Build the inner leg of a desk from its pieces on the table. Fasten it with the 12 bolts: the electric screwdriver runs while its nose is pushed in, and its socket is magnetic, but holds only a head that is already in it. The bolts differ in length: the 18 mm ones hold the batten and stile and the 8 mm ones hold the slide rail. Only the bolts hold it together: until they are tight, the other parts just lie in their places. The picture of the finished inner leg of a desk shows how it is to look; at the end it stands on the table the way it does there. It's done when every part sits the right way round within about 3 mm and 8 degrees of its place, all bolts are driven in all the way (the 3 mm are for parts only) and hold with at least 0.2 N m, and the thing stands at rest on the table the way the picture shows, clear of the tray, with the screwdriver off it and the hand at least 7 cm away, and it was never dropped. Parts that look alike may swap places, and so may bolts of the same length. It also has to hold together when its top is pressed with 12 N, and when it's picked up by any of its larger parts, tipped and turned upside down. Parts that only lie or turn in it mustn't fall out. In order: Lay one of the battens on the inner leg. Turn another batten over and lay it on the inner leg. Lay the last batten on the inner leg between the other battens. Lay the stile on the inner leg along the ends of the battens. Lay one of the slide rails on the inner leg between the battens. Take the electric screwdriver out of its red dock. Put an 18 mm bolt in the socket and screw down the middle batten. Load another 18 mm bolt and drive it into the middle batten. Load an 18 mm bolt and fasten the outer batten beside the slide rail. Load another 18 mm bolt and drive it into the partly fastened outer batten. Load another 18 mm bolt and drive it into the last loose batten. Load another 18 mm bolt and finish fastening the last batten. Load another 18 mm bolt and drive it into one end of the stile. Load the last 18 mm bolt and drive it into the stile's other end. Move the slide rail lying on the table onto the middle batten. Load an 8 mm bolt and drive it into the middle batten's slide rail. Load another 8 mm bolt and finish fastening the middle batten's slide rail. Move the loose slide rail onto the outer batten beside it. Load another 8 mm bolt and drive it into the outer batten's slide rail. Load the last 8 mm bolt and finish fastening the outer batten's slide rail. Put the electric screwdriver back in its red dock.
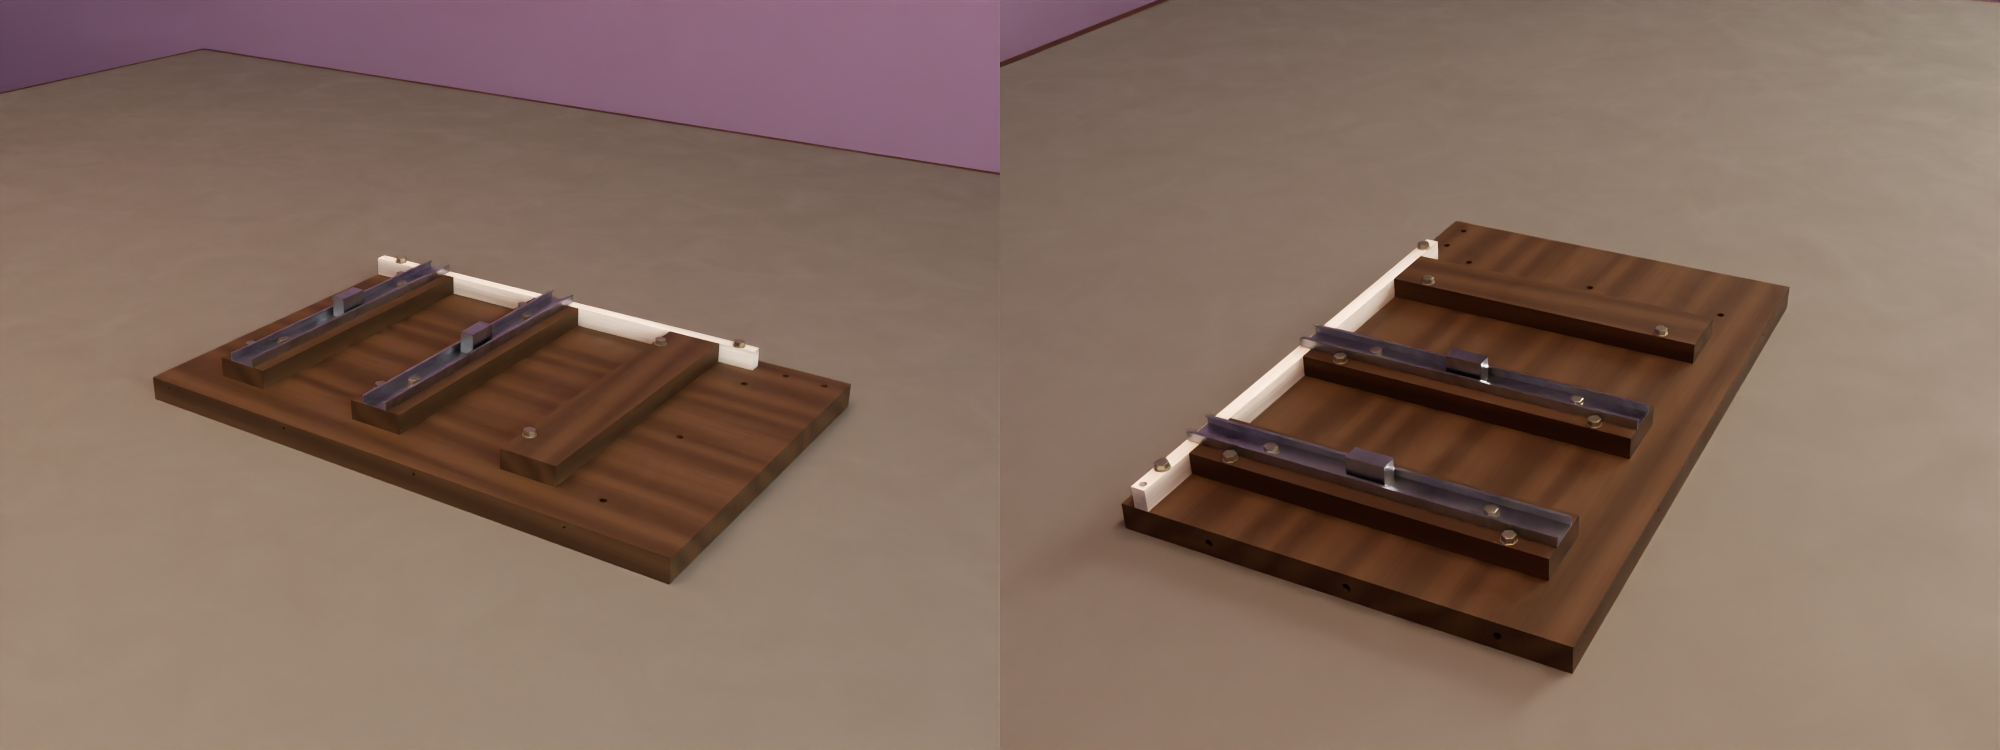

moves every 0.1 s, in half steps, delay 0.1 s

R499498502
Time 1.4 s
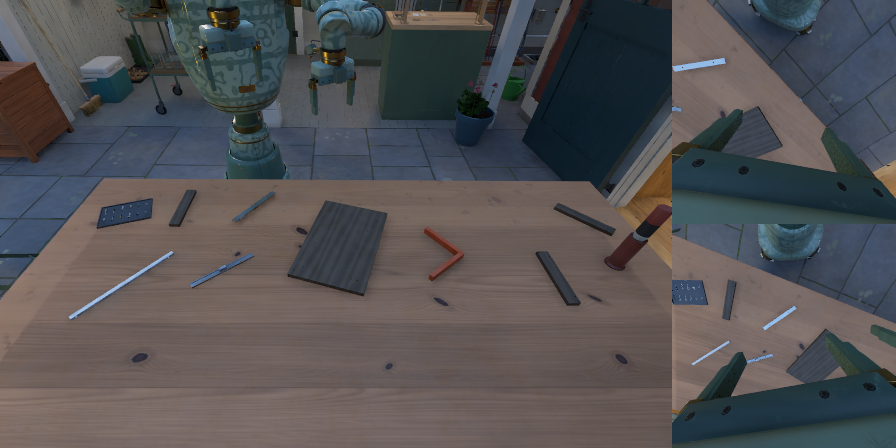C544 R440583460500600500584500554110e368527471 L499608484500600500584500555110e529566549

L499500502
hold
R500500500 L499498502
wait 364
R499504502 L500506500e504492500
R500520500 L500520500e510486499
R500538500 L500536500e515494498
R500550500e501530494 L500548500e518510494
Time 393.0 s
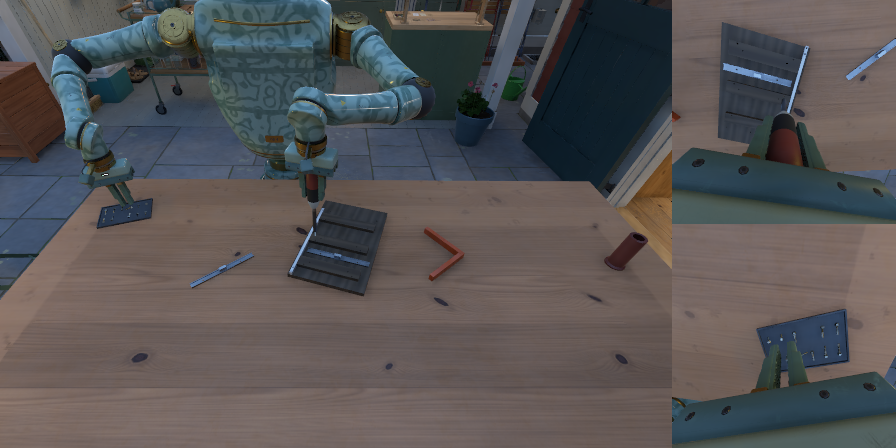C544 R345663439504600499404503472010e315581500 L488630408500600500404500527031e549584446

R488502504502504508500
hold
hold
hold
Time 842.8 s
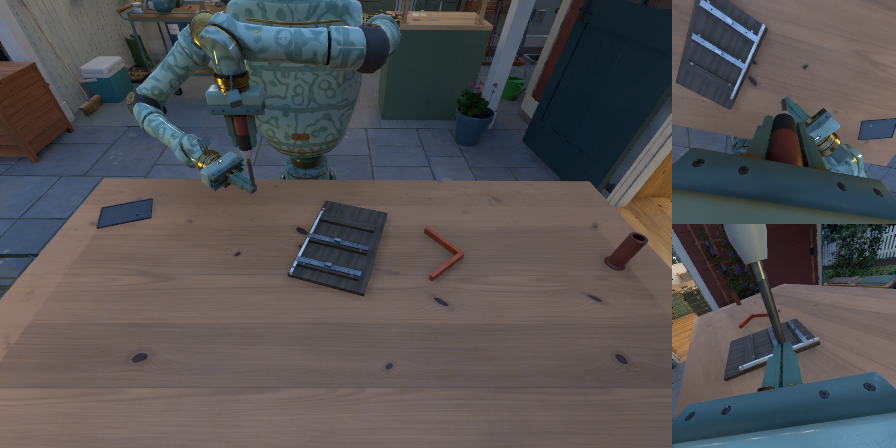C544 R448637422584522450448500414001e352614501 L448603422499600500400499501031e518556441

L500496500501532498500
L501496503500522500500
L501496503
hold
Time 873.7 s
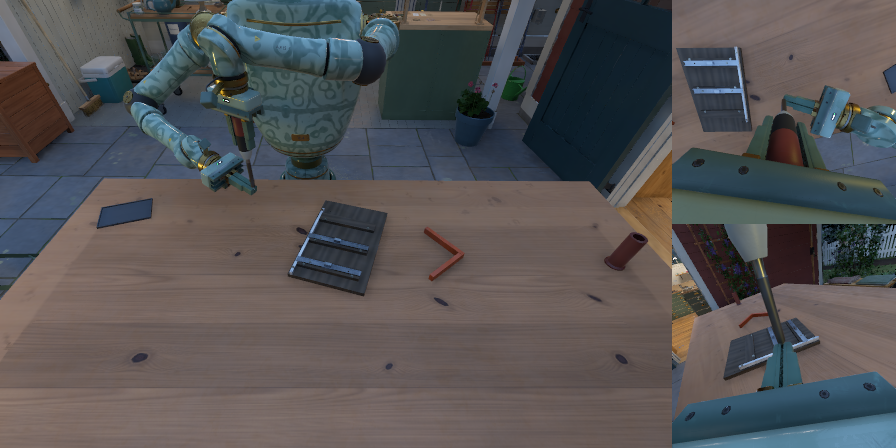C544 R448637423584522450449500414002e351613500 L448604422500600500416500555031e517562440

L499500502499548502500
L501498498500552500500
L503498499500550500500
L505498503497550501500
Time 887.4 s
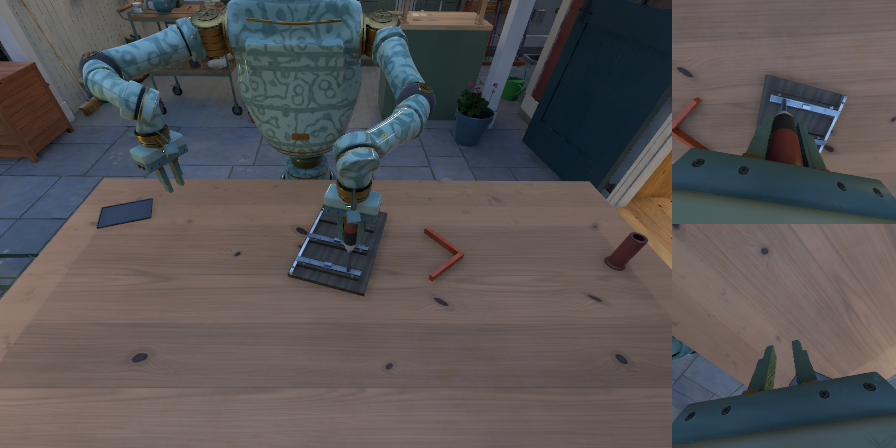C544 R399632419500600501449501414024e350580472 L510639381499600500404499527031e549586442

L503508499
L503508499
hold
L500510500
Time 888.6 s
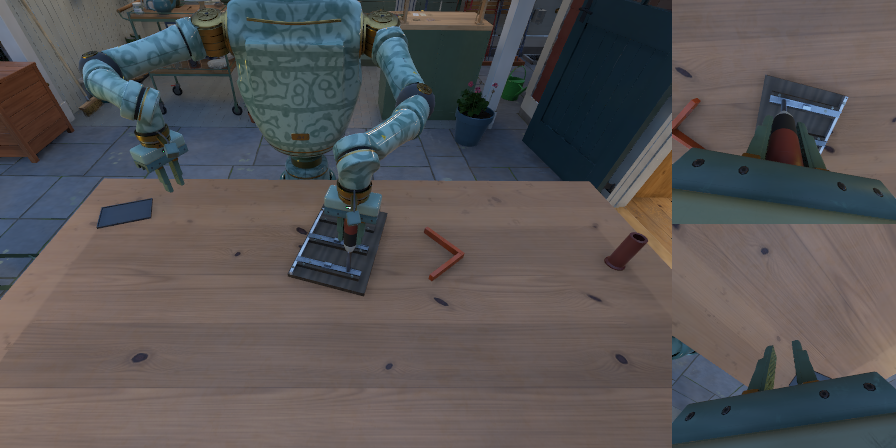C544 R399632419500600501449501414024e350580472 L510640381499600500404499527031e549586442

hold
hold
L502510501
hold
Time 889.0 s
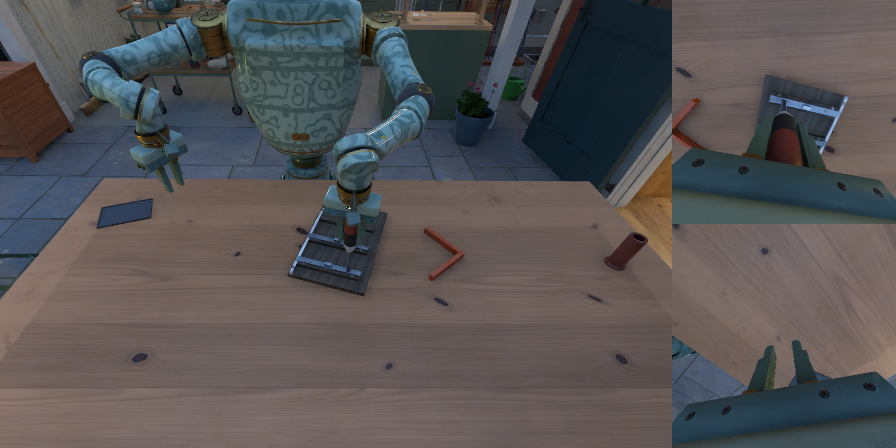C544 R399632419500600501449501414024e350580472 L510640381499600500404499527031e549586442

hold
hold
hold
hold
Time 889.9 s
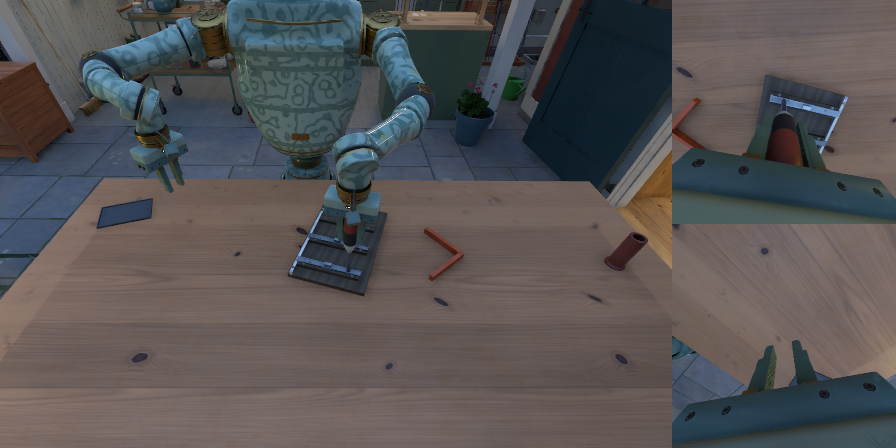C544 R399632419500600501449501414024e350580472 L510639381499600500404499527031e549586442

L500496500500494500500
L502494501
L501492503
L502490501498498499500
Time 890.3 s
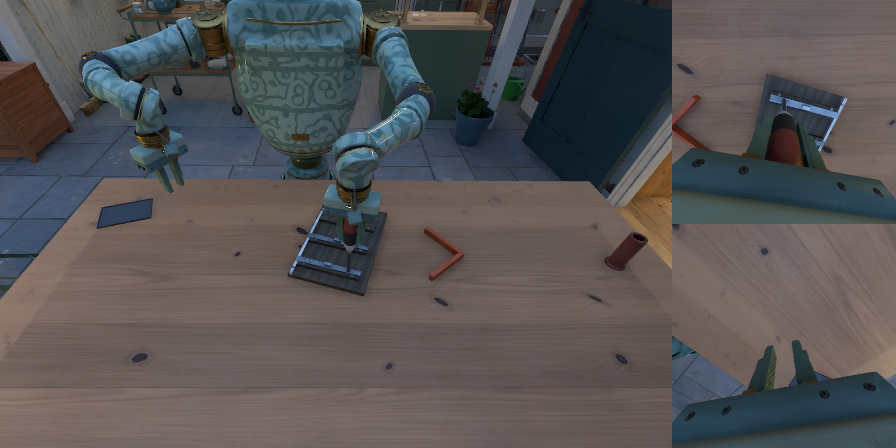C544 R399632419500600501449501414024e350580472 L510639381499600500403499524031e549586442

L500490500
L499494502500498500500
hold
hold
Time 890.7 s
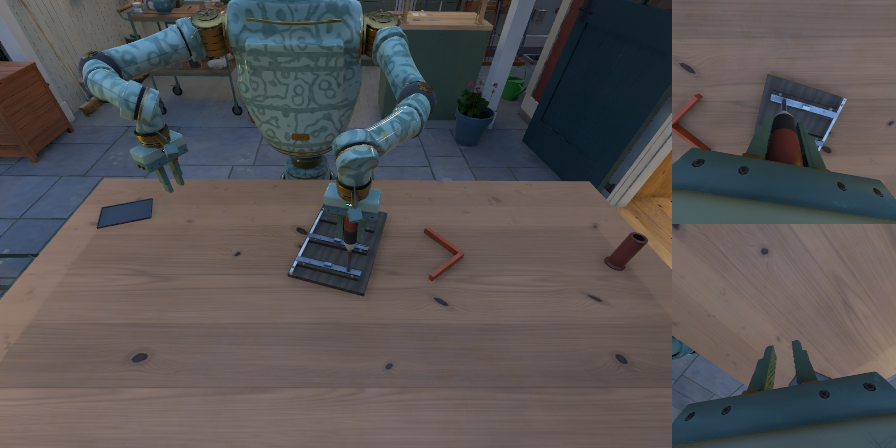C544 R399632419500600501449501414024e350580472 L510638381500600500403500523031e549585442

hold
hold
hold
hold
hold
hold
L500496500
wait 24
L501494503
L501484503
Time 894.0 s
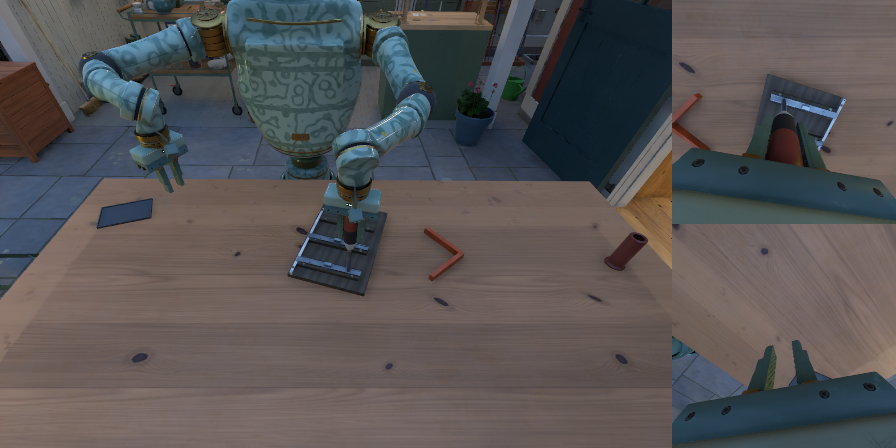C544 R399632419500600501449501414024e350580472 L510637381500600500403500523031e549585442

L502468504
L502448501
L502434501
L499430502
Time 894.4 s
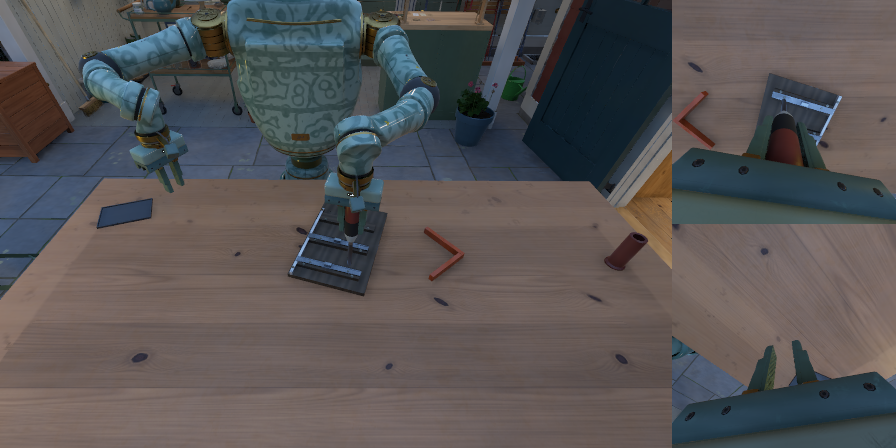C544 R399632419500600501449501414024e350580472 L510628381499600500403500523031e550580441

L499436502
L500452500
L500470500
L499486502
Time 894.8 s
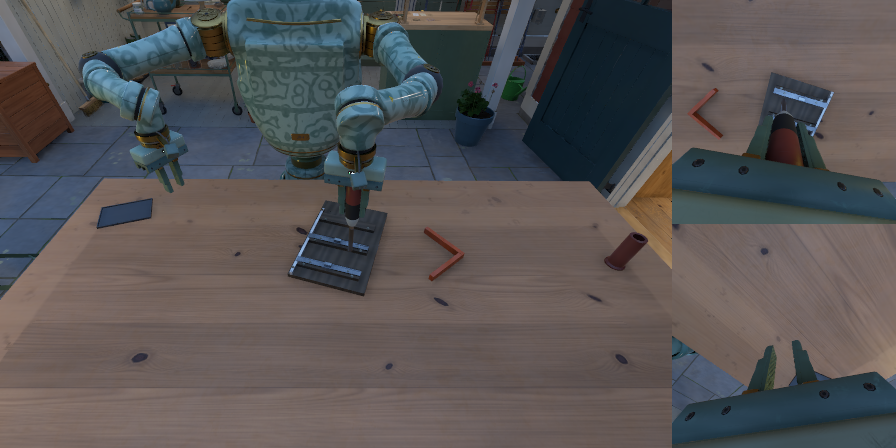C544 R399632419500600501449501414024e350580472 L510618381499600500403499523031e550574441

hold
hold
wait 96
B500504500
B500512500
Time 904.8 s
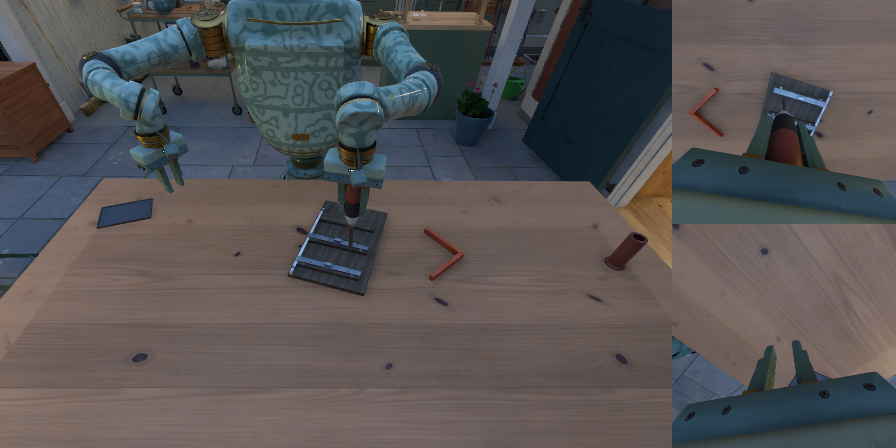C544 R399632419500600501449501414024e351580472 L510617381500600500403500523031e551574441

B501521500
B501529500
L504498500 B501537499
B501545499
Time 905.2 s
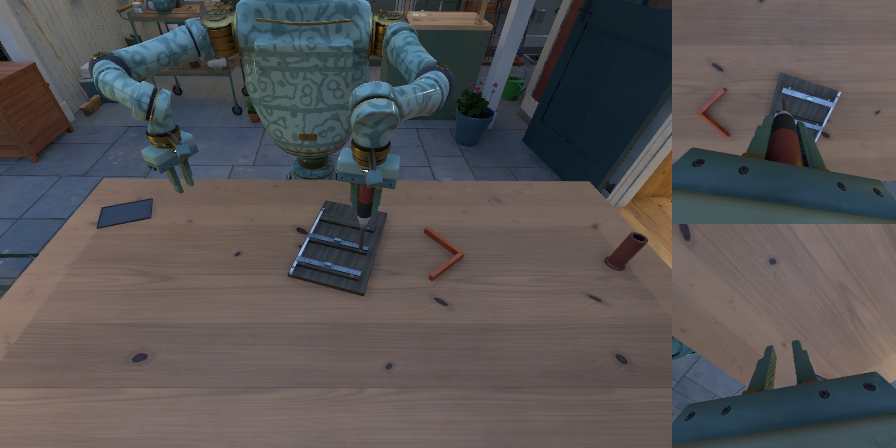C544 R409632419500600501449501414024e363580472 L520617380500600500403500523031e563574440

B501551499
B501557499
B502561499
B502564499
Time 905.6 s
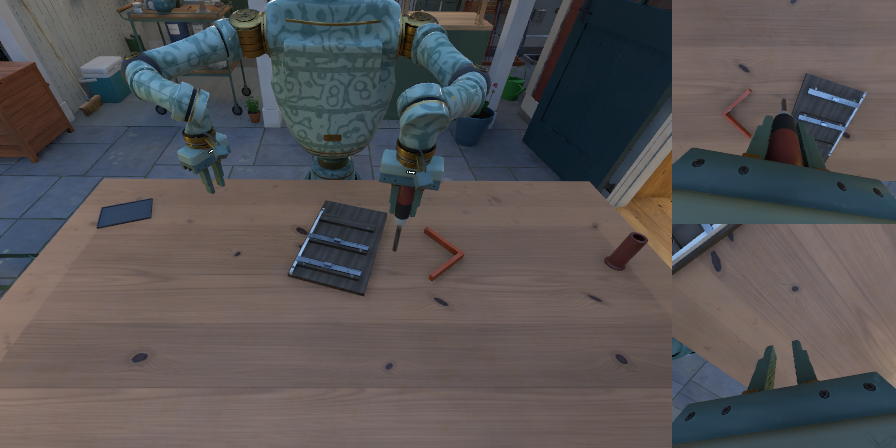C544 R432632418500600501448501414024e386580471 L543617380500600500403500523031e587574439

B501566499
B501566499
B502565499
B502563499
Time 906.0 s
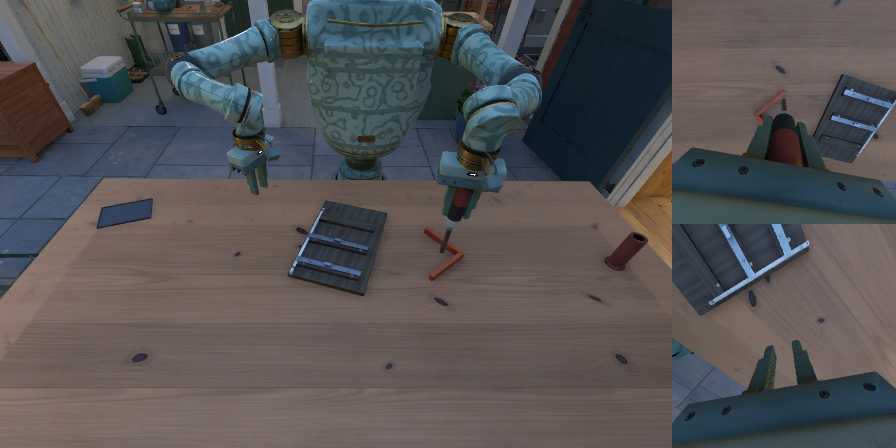C544 R460632418500600501448501415024e415580471 L571617379499600500403500523031e615574438

B501559499
B501555500
B501549500
B501542499
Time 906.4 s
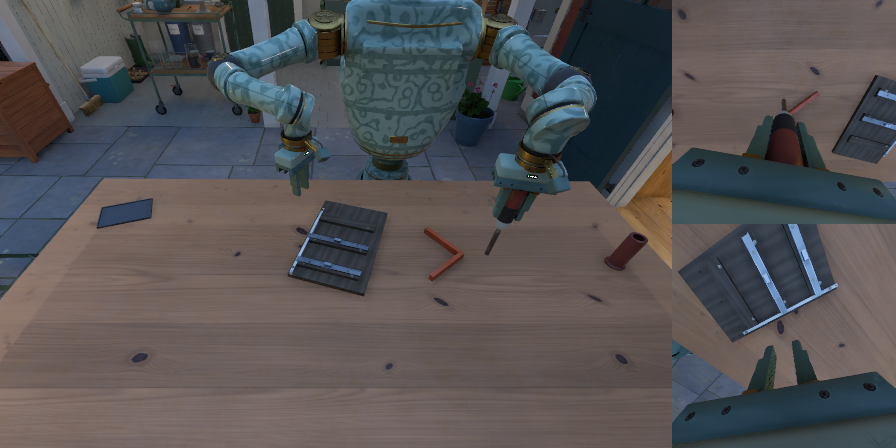C544 R485632417500600501448501415024e439580470 L596617378499600500403499524031e639574437

B501535499
B501526500
B501517500
B500508500
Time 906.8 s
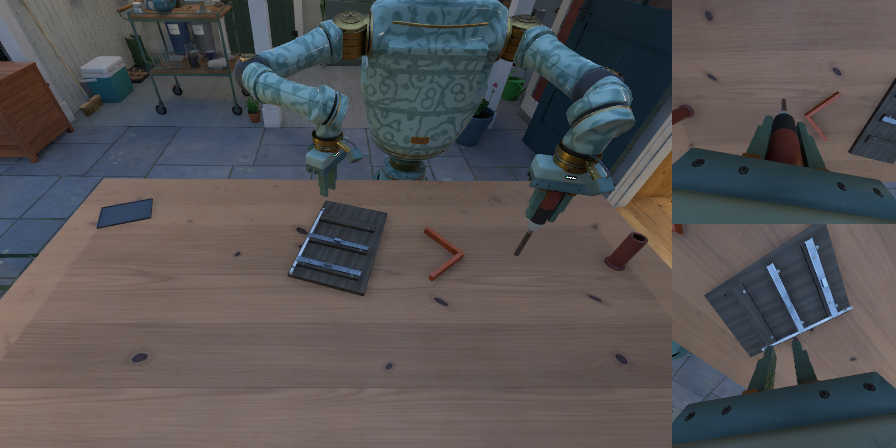C544 R498632416500600501448501415024e450580469 L610617377499600500403499524031e650574436

hold
hold
hold
hold
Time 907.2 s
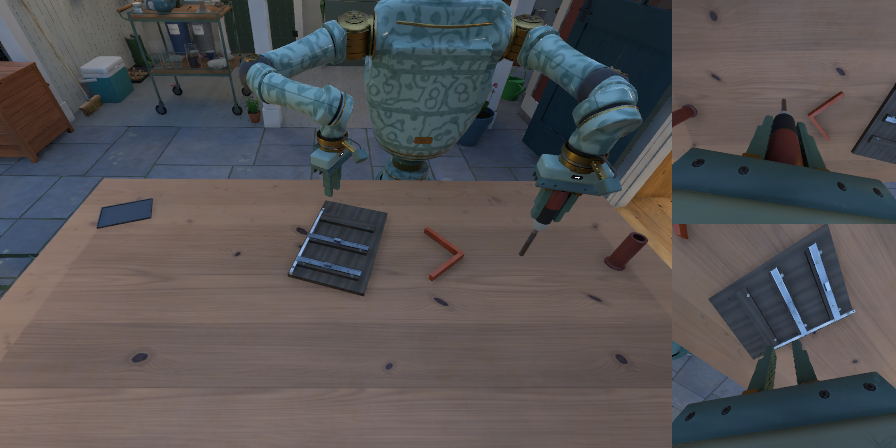C544 R499632416500600501448501415024e451580470 L610617377500600500403500524031e651574436

hold
hold
hold
hold
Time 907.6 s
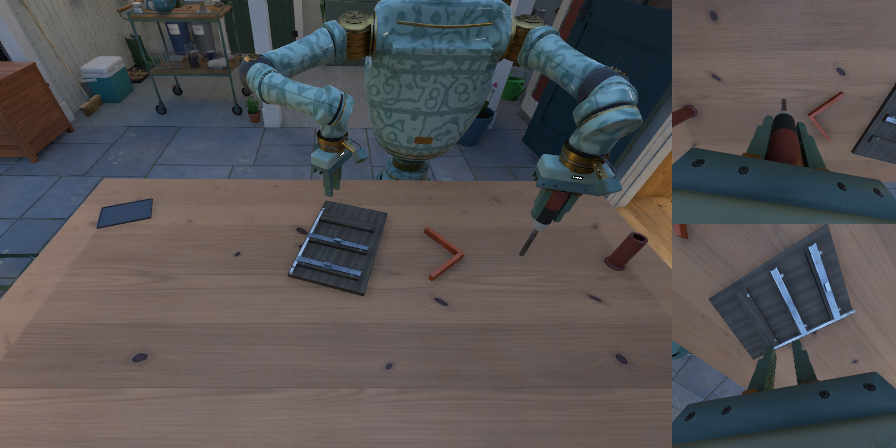C544 R499632416500600501448501415024e451580470 L610617377500600500403500524031e651574436

hold
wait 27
L511496502500496500500
L526494504500490500500
L549492509500482500500
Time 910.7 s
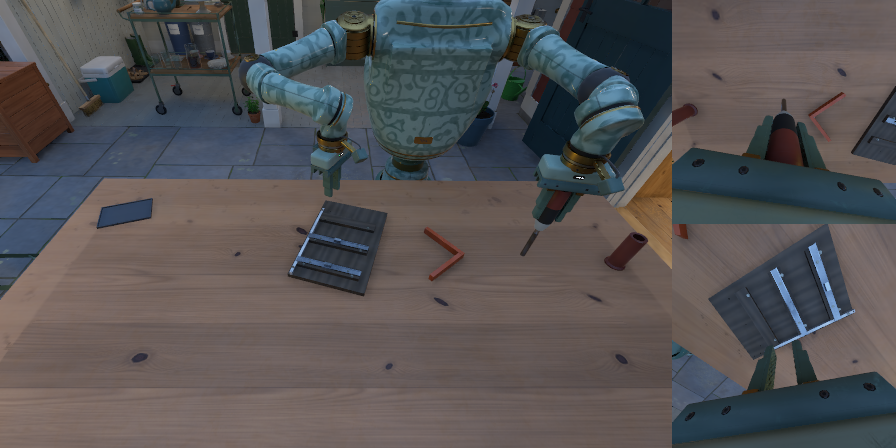C544 R499632416500600501448501415024e451580470 L613617377500600500402500520031e653574437

L570488512500476500500
L583486514500470500500
L586486513500466500500
L589488512502466501500
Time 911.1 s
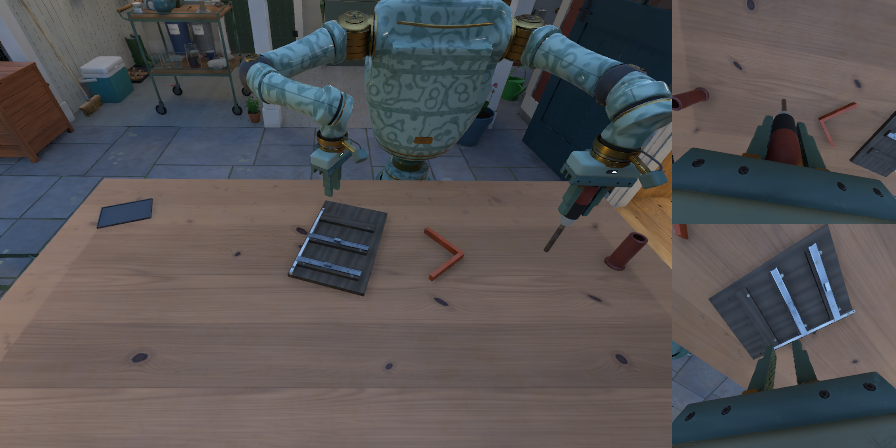C544 R499632416500600501448501415024e451580470 L629615379500600499400499499031e666573441

L593488513502466501500
L594488511500466500500
L594488511499468497500
L591488512501468498500
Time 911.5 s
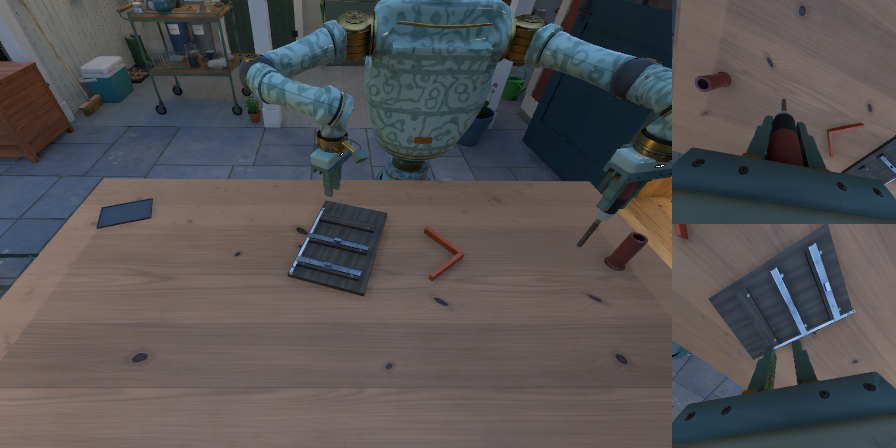C544 R499632416500600501448501415024e451580470 L650613381500600499404499474031e678571447

L588486510500466500500
L585486510500466500500
L581488513500470500500
L564492511500478500500
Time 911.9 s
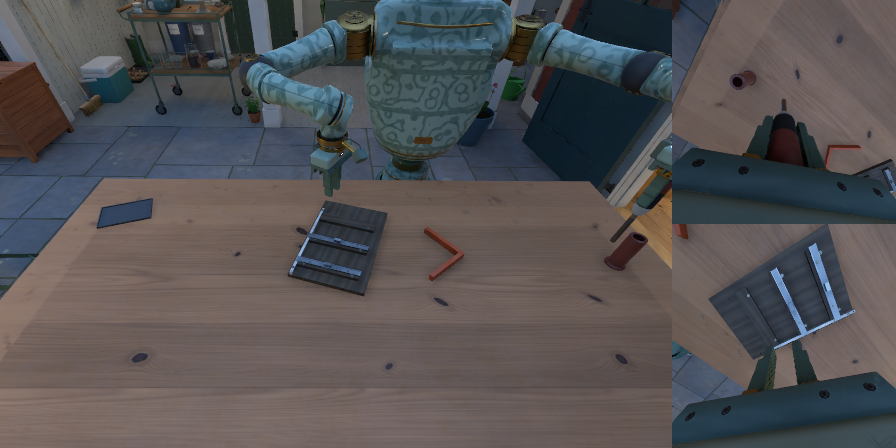C544 R499632416500600501448501415024e451580470 L669611383499600500413499451031e685570453

L542494507500484500500
L521496504
L508498502499496497500
hold
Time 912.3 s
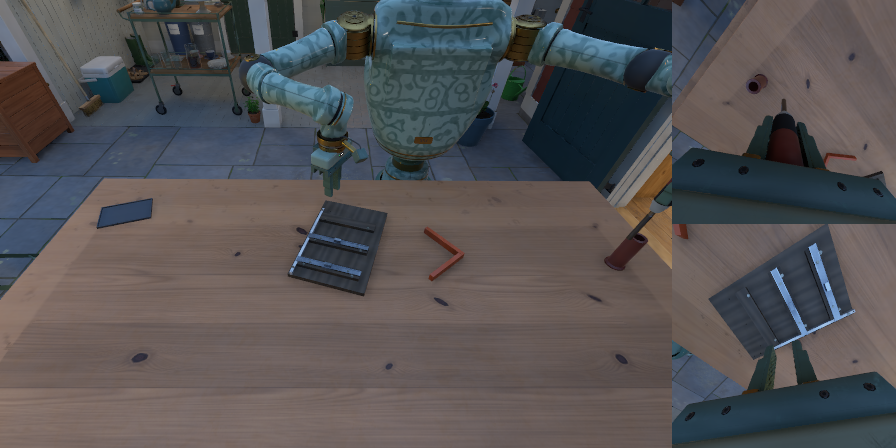C544 R499632416500600501448501415024e451580470 L675611384500600499417499444031e687569455

L499496502500500500500
hold
hold
hold
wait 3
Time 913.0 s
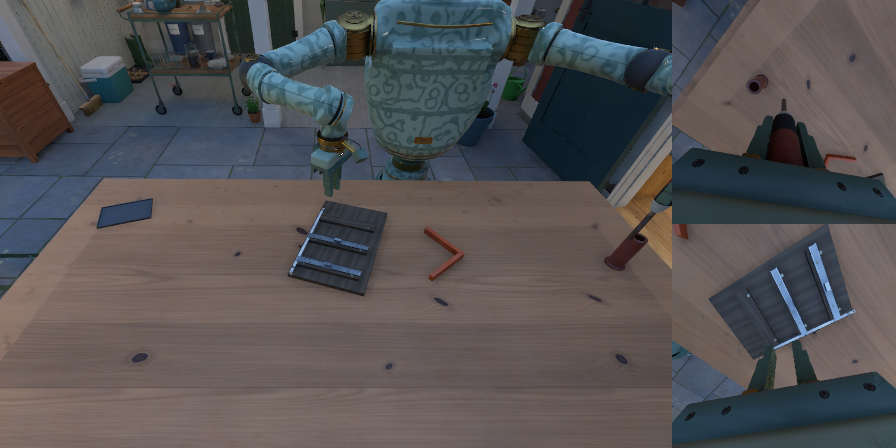C544 R499632416500600501448501415024e451580470 L675610384500600499417500444031e687569455

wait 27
L509498505
L526500516
L543502526
L553502532
L557504533
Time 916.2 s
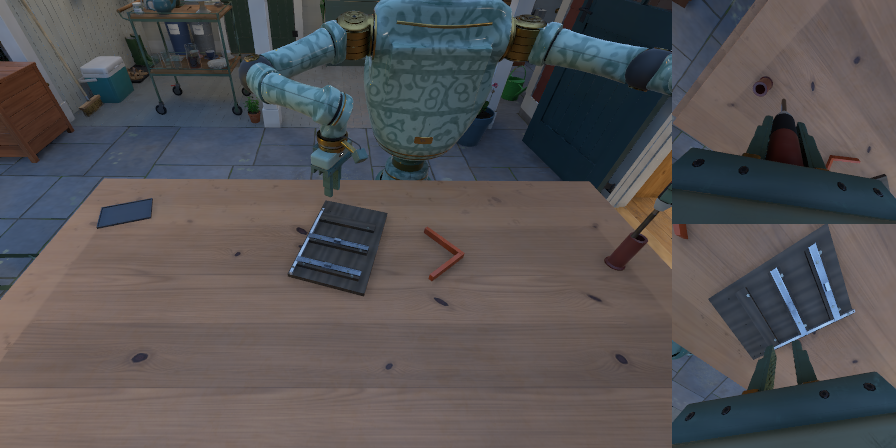C544 R499632416500600501448501415024e451580470 L681611388500600499417499444031e692570460

L556508532
L544518524
L524534515
L509540505
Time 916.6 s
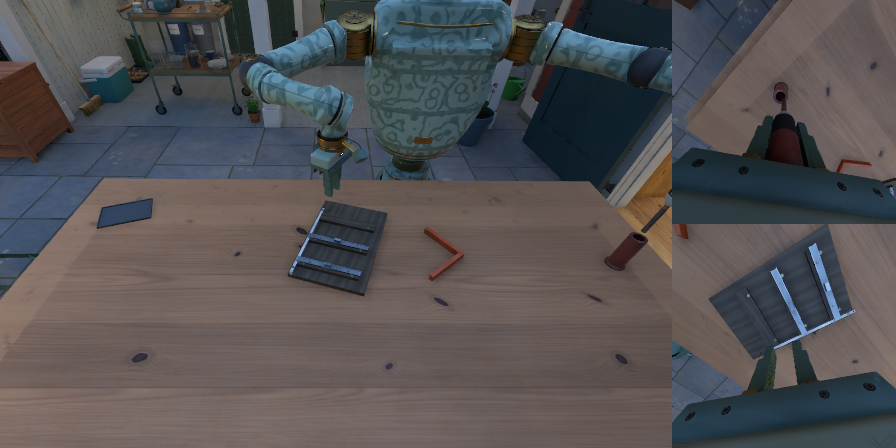C544 R499632416500600501448501415024e451580470 L692615393500600499417499444031e697573465

L502532501
L503520499
L500508500
hold
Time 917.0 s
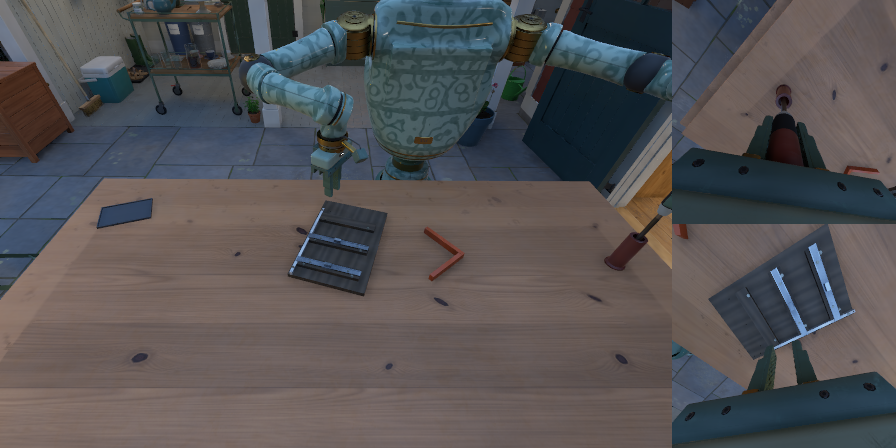C544 R499632416500600501448501415024e451580470 L693622393500600500417500444031e697575466

L499496502
hold
hold
L500500500
L499518502
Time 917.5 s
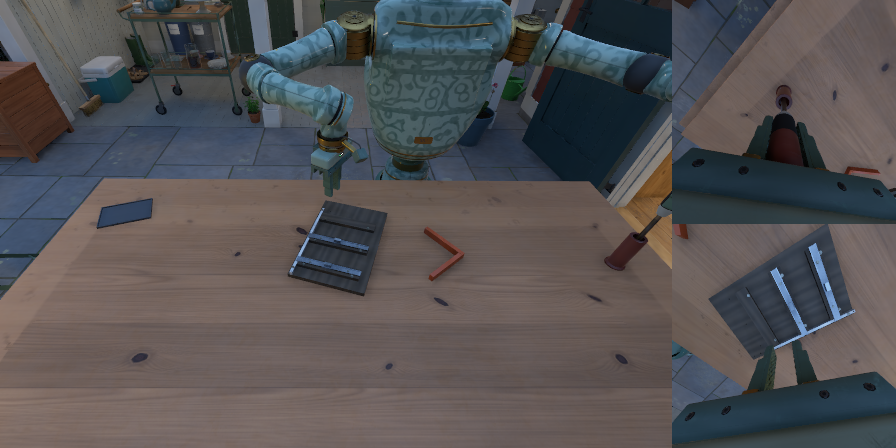C544 R499632416500600501448501415024e451580470 L693622393500600499417500444031e697575466

L499536502
L501548503
L501552503
L501552503e500516504
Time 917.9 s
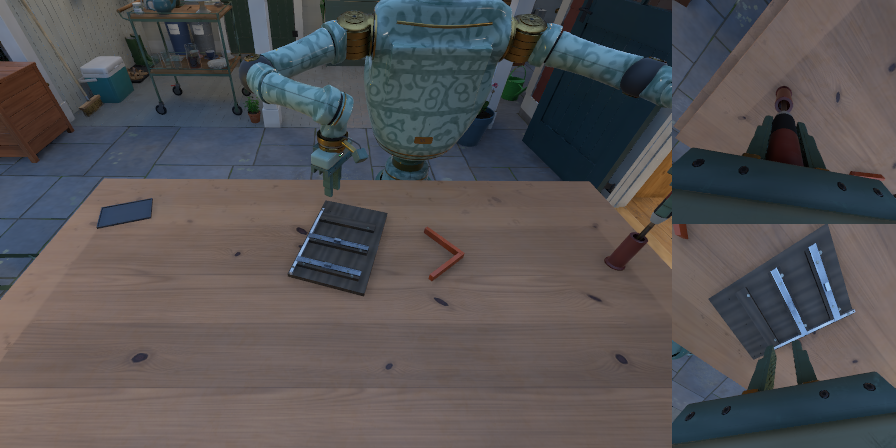C544 R499632416500600501448501415024e451580470 L693630393500600500417500444031e696579466

L499546502
L499532502
L499520502
L499512502
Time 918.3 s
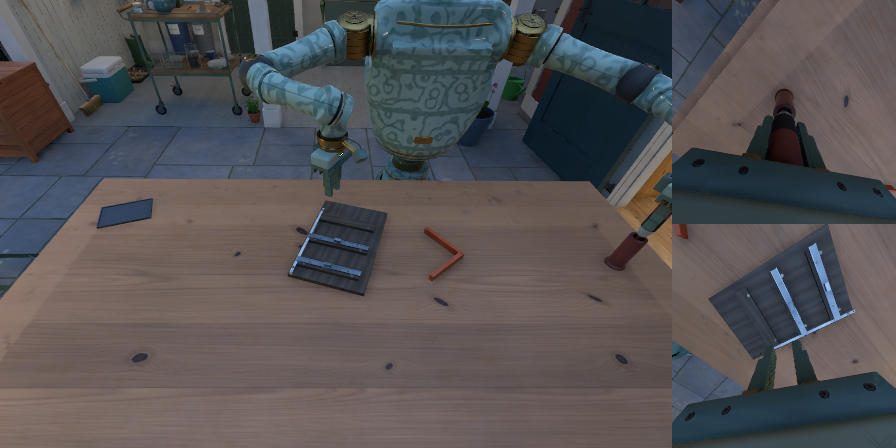C544 R499632416500600501448501415024e451580470 L693640393500600500417500444031e696582466

L499510502
L498510499
L498508499
hold
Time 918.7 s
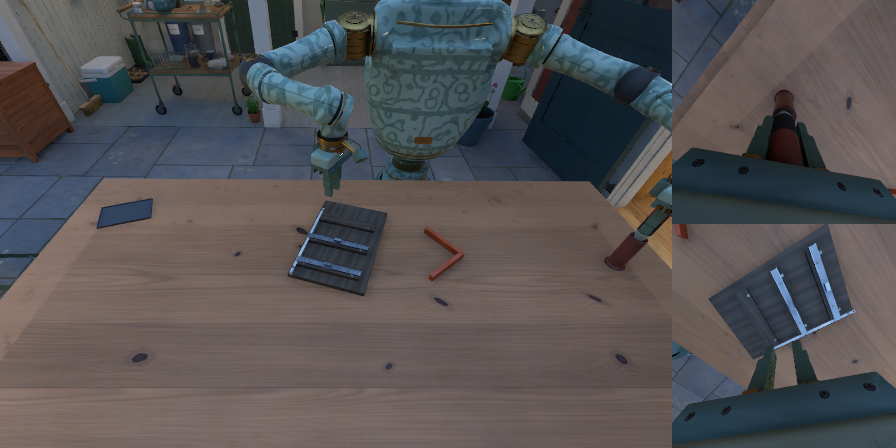C544 R499632416500600501448501415024e451580470 L692643393500600500417500444031e695583466

L501498503
hold
hold
hold
L500498500500500500528
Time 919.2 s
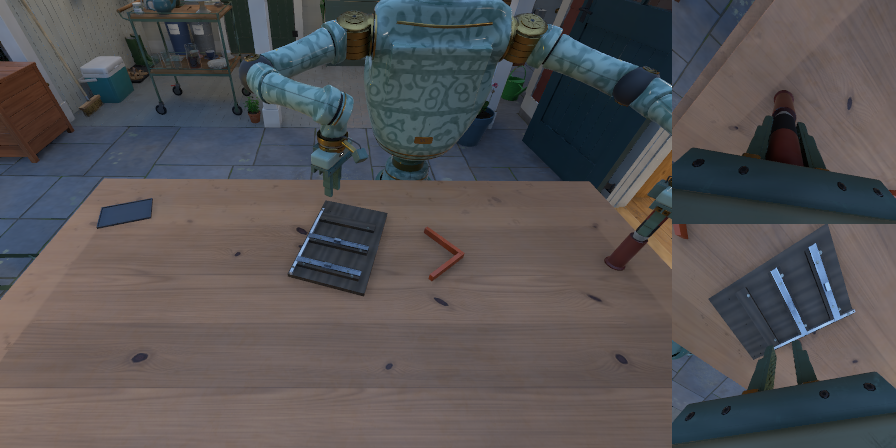C544 R499632416500600501448501415024e451580470 L692643393500600499417500444031e696583466

hold
hold
hold
hold
L501488503
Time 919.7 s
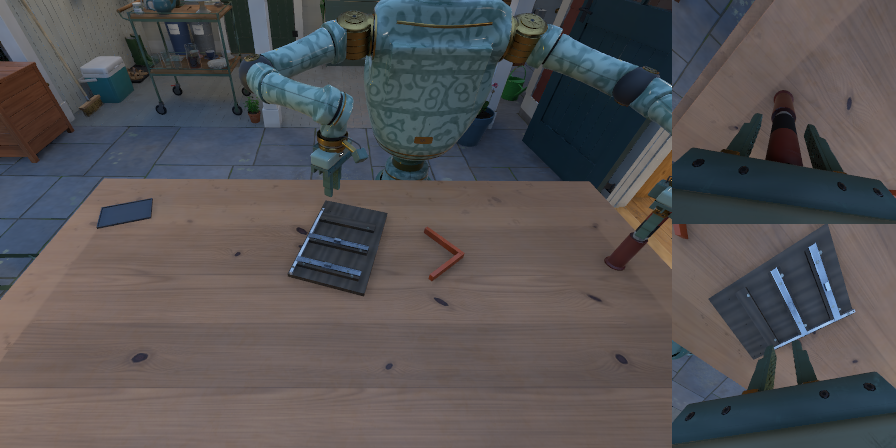C544 R499632416500600501448501415024e451580470 L692643393500600499417499444059e695583466

L502470501
L500442500
L500418500
L501406503
